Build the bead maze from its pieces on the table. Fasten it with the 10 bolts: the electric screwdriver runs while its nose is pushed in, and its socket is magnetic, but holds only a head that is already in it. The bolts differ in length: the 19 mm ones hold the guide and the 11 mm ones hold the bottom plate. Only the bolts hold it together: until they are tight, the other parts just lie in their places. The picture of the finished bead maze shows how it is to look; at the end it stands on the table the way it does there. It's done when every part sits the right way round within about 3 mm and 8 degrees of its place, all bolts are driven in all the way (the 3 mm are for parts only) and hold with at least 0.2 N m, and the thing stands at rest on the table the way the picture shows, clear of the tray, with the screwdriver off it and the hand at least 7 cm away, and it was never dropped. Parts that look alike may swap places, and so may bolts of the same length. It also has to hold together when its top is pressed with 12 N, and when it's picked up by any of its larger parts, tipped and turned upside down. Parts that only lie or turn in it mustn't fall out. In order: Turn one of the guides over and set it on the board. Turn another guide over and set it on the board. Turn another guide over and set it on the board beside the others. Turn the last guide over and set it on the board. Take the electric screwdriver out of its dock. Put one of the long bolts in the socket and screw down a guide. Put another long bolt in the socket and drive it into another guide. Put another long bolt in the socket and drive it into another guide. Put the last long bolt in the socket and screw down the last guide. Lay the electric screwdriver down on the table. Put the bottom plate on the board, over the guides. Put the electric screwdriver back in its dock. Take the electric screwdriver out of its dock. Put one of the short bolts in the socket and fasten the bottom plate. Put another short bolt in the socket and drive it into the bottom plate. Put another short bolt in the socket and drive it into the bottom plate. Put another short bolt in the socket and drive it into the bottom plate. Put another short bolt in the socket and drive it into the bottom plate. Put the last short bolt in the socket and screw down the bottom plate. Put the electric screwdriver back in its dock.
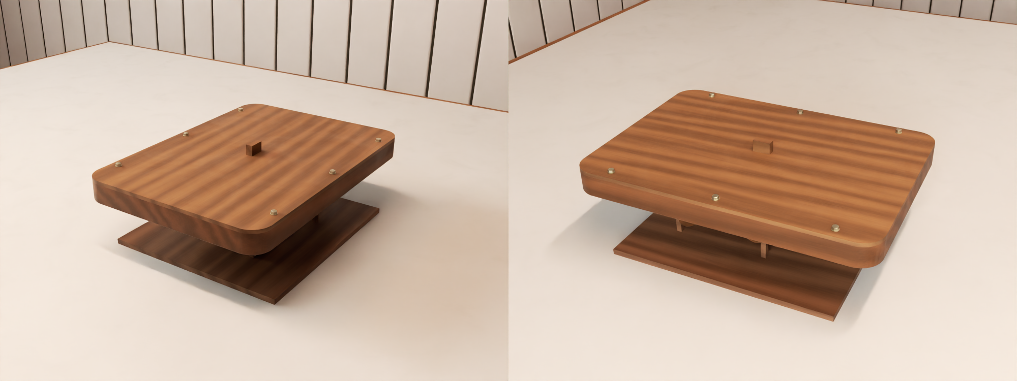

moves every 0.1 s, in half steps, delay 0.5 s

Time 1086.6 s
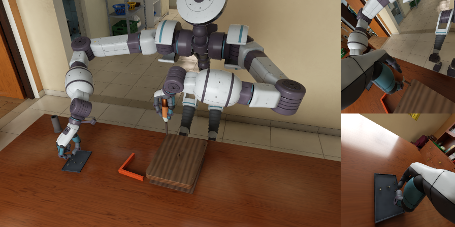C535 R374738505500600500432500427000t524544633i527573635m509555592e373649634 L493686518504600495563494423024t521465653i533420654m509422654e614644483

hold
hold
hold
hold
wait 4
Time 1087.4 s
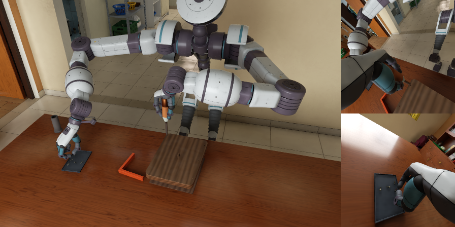C535 R374738505500600500432500427000t524544633i527573635m509555592e373649634 L493686518504600495563494423024t521465653i533420654m509422654e614644483

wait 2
L499502498
L497504495t502478493
L497506495
L498506496
L500508500
hold
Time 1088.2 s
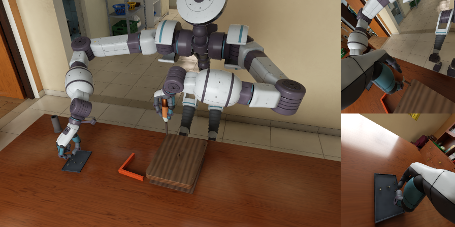C535 R374738505500600500432500427000t524544633i527573635m509555592e373649634 L493686518504600495563494423024t521465653i533420654m509422654e614644483

L500502500
L500502500
L500504500
L500504500
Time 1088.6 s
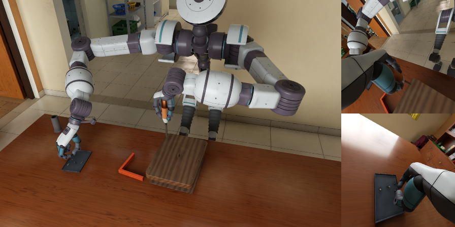C535 R374738505500600500432500427000t524544633i527573635m509555592e373649634 L493688517504600495563494423024t521466653i533420654m509422654e614645483

L500502500
L501502502
L501502502
L500502500
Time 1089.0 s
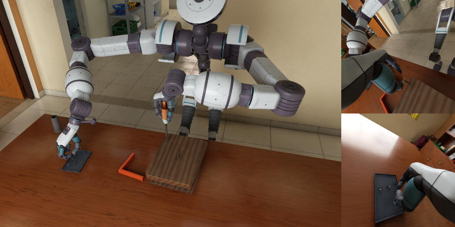C535 R374738505500600500432500427000t524544633i527573635m509555592e373649634 L493689517504600495563494423024t521466653i533420654m509422654e614645483

L500502500
hold
L500498500
hold
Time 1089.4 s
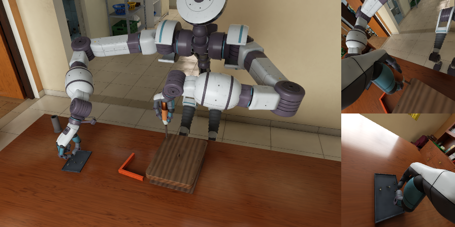C535 R374738505500600500432500427000t524544633i527573635m509555592e373649634 L493690517504600495563494423024t521466653i533420654m509422654e614646483

hold
hold
hold
hold
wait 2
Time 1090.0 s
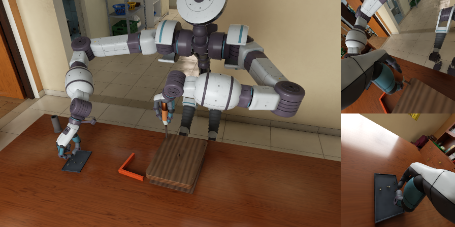C535 R374738505500600500432500427000t524544633i527573635m509555592e373649634 L493691517504600495563494423024t521466653i533420654m509422654e614646484

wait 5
L500500500498502501500
L501504502
L504508503498500501500m500509497
L505510502498500501500
L503508501499500503500
Lt503477494
hold
L502508499
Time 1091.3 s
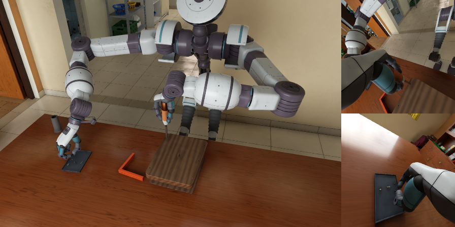C535 R374738505500600500432500427000t524544633i527573635m509555592e373649634 L493691517503600494563493422024t521466653i533420654m509422654e614646484

hold
Lt504477493
L500508500
hold
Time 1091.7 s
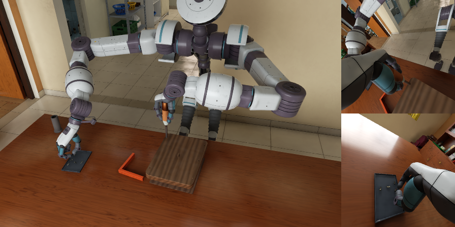C535 R374738505500600500432500427000t524544633i527573635m509555592e373649634 L493691518502600494563494423024t521466653i533420654m509422654e615647484

hold
hold
L502508499
hold
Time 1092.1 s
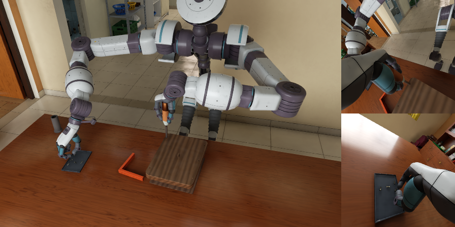C535 R374738505500600500432500427000t524544633i527573635m509555592e373649634 L493691518502600494563494422024t521466653i533420654m509422654e616647484

L500508500499502498500
L500508500
hold
L501508497
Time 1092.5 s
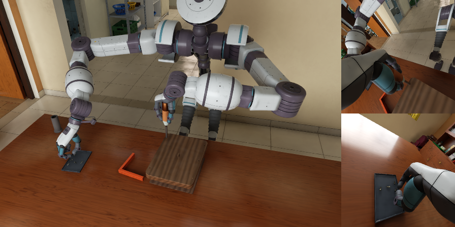C535 R374738505500600500432500427000t524544633i527573635m509555592e373649634 L493692518502600494563494423024t521466653i533420654m509422654e616647484

hold
L502508499
L500508500500500500500
L500510500
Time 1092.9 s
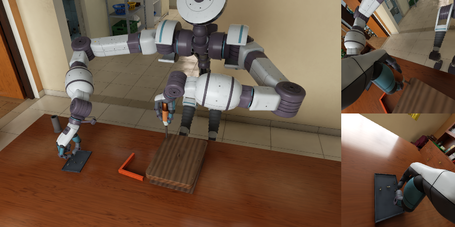C535 R374738505500600500432500427000t524544633i527573635m509555592e373649634 L493692518502600493562493422024t521466653i533420654m509422654e615647484

hold
L502508499
hold
hold
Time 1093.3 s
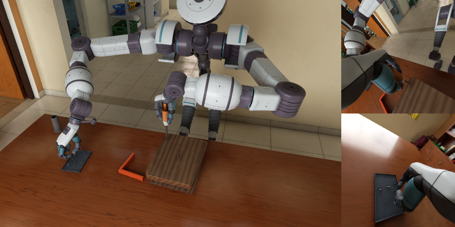C535 R374738505500600500432500427000t524544633i527573635m509555592e373649634 L493692518502600493562493422024t521466653i533420654m509422654e615647484

hold
L500510500
hold
L502508499
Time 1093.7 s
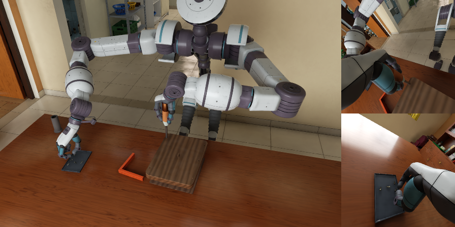C535 R374738505500600500432500427000t524544633i527573635m509555592e373649634 L493692518502600493562494422024t521466653i533420654m509422654e615648484

hold
hold
L500510500
L500508500500502500500
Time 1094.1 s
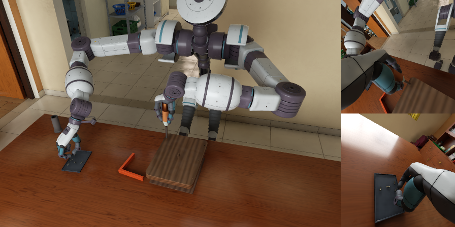C535 R374738505500600500432500427000t524544633i527573635m509555592e373649634 L493692518502600493562494422024t521466653i533420654m509422654e615648484

hold
L501508497
L502510499t497477493m500506497
L503510501501502497500t492477493i499518494m500504498
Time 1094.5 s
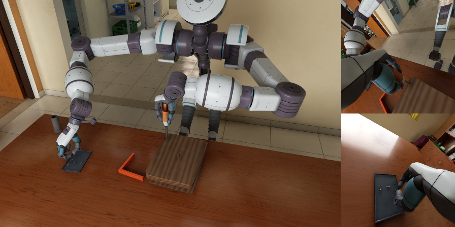C535 R374738505500600500432500427000t524544633i527573635m509555592e373649634 L493693518502600493562494422024t521466653i533420654m509422654e616648484

Lt491477493
Lt498478494i498516495m500508497
Lt502478494
hold
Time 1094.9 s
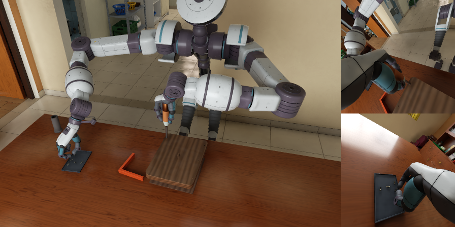C535 R374738505500600500432500427000t524544633i527573635m509555592e373649634 L493693518501600493562494422024t529466653i532418654m509425653e616648484

Lt504477493
hold
L502510499
hold
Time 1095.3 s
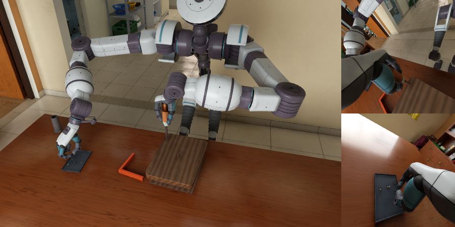C535 R374738505500600500432500427000t524544633i527573635m509555592e373649634 L493693518502600493562494421024t519466652i534421654m509421654e615648484

hold
Lt504477494
hold
Lt505477494
